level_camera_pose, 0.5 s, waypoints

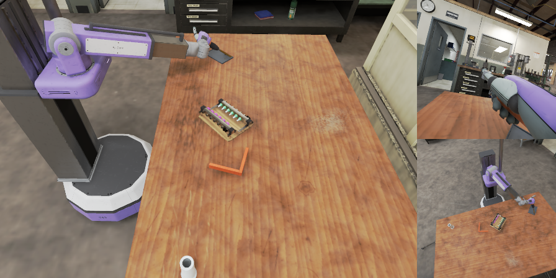R -66 830 1490, -29 70 65, 36 -55 75, 0, tips 65 95 80, 22 30 65, 5 29 67, -11 29 68, -28 37 72. Base. Camera 1655, 0 75 66, 100 0 0
R483708623471570565536445575000t500500500i500500500m500500500r500500500l500500500 B500500500

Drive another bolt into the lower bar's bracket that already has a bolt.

R484708622471570565536445576000t500501500i500501495m500502494r500501493l500499497
